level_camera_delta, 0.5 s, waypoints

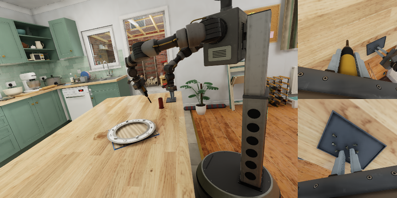R 176 412 1371, 3 100 2, -55 0 84, 13. L -76 277 1182, 33 91 26, 57 -41 71, 30. Base. Camera 440, -4 28 96, 99 15 0

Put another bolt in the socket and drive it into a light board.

R501500500501501499496 L396494340485500518471
